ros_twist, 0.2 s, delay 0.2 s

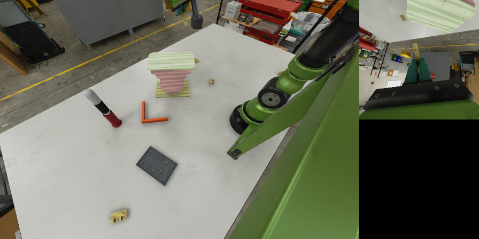R 390 88 1144, 63 -46 -62, 35 89 -31, 9. Camera 28 452 1291, 36 -36 -86, -71 -71 0

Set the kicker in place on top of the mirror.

twist: {linear: {x: 0.000, y: -0.007, z: -0.152}, angular: {x: 0.40, y: -0.44, z: -0.42}}
gripper: {position: 0.006}
